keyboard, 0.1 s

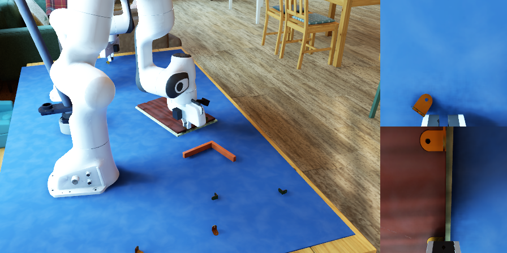R -26 725 1319, 4 100 2, 60 -1 -80, 0. L -469 735 2140, 0 100 0, 23 0 97, 9. Camera 758, -1 49 87, 100 2 0

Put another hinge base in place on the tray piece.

R> x1 L> a2 r1 s1
